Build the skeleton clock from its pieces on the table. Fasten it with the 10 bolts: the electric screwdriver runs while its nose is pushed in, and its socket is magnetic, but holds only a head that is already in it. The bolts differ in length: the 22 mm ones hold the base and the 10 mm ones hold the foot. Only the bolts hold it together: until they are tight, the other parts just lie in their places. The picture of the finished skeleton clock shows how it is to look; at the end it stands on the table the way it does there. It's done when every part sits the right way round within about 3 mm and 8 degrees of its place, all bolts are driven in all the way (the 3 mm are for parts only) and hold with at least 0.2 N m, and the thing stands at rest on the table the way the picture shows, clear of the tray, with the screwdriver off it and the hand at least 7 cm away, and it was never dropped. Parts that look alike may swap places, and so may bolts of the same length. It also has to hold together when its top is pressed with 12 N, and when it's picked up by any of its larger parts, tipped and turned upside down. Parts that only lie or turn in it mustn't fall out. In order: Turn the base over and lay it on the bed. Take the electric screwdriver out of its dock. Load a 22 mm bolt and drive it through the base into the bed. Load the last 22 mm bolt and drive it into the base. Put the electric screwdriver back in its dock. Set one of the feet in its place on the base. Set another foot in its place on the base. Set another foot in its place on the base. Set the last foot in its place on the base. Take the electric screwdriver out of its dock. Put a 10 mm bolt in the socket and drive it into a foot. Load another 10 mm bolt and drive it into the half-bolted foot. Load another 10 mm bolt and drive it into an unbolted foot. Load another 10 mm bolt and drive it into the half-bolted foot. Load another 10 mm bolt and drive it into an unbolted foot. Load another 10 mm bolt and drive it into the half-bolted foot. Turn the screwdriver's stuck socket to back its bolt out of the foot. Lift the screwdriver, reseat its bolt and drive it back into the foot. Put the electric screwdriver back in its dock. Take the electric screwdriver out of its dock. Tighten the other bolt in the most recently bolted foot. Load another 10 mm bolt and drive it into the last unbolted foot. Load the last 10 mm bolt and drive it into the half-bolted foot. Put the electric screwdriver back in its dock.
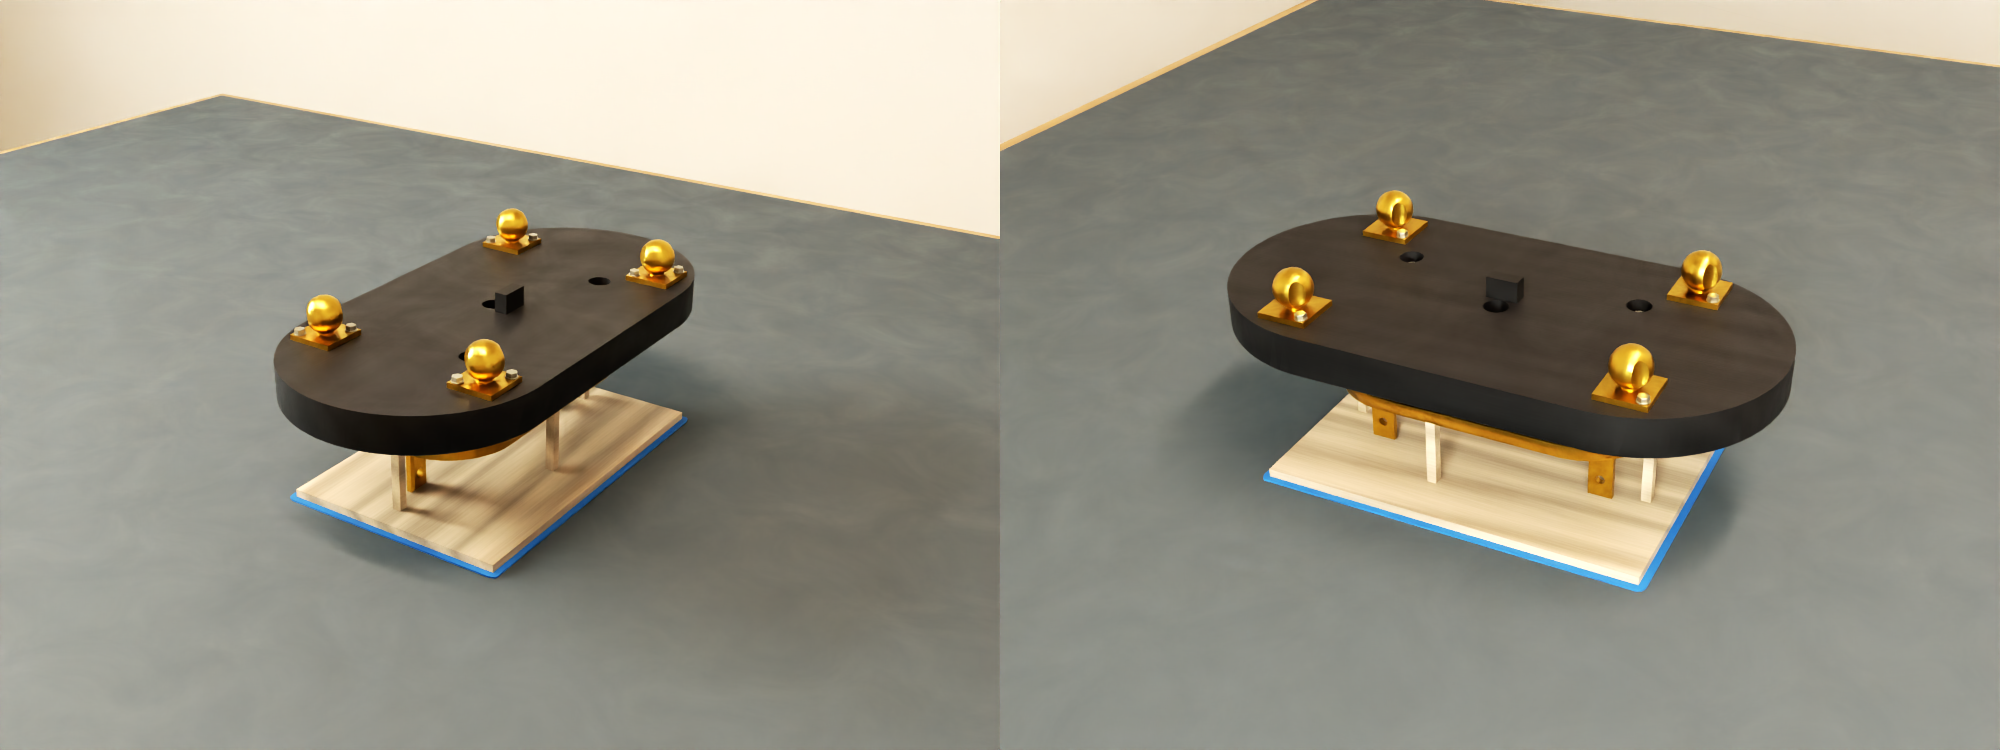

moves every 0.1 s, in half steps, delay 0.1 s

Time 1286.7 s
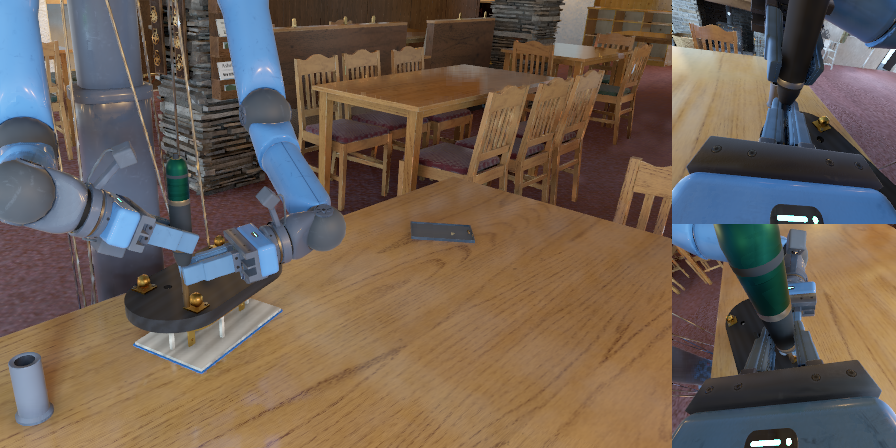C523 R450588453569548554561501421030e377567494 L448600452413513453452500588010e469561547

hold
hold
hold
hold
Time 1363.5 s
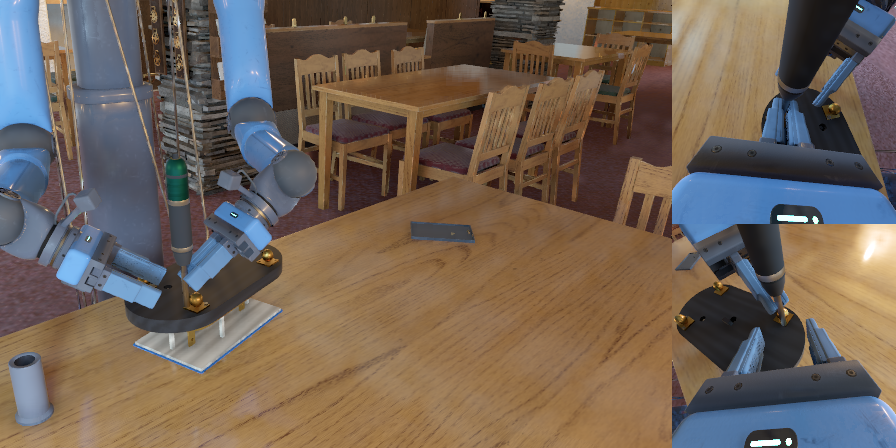C523 R439606450585550513514500401060e365574519 L449604453436557449437499577009e461568558

hold
hold
hold
hold
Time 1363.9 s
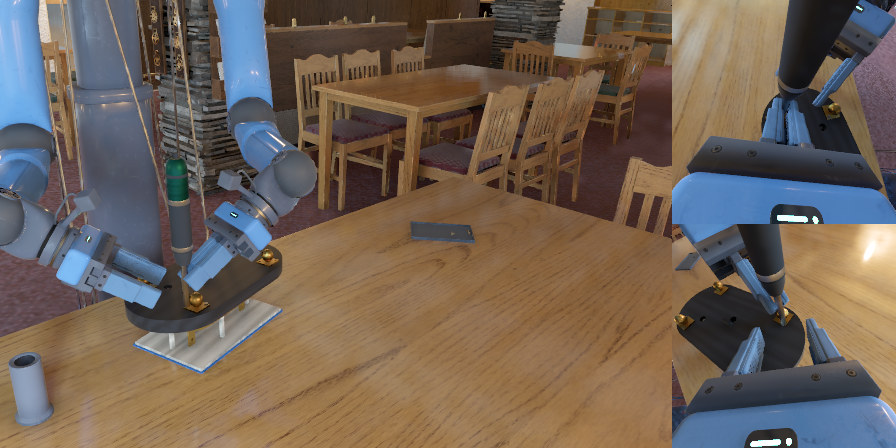C523 R439606450585550513514500401060e365574519 L449604453436557449437499577009e461568558

hold
hold
hold
hold
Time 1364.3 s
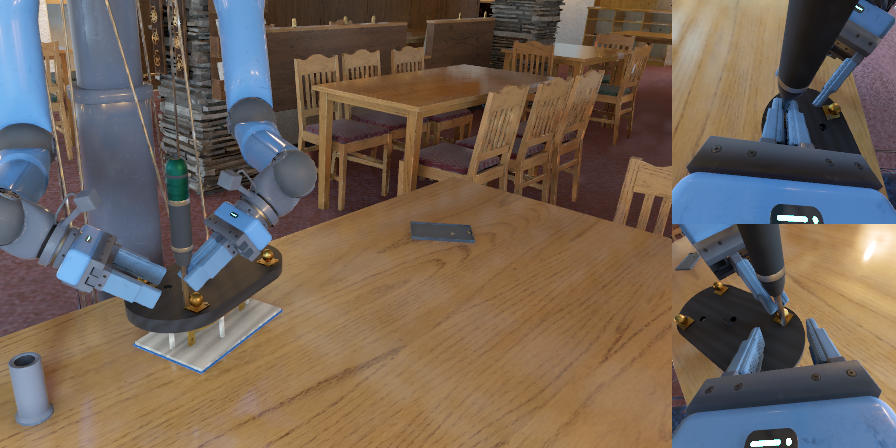C523 R439606450585550513514500401060e365574519 L449604453436557449437499577009e461568558

hold
hold
hold
hold
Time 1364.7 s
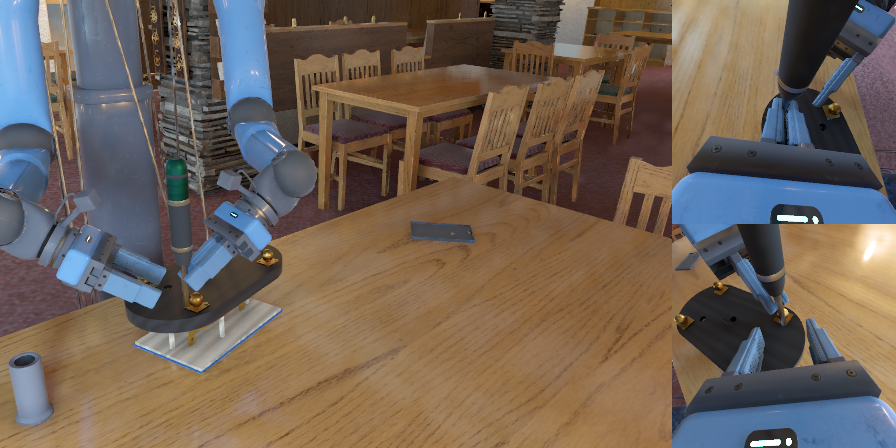C523 R439606450585550513514500401060e365574519 L449604453436557449437499577009e461568558

hold
hold
hold
hold
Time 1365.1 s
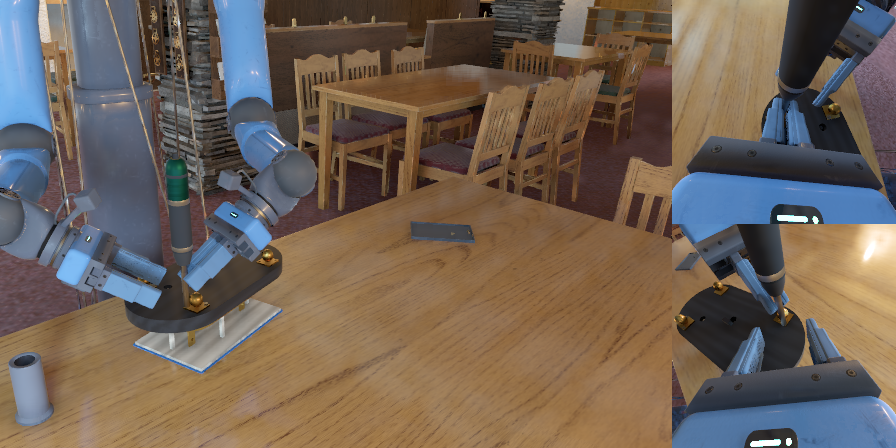C523 R439606450585550513514500401060e365574519 L449604453436557449437499577009e461568558

hold
hold
hold
hold
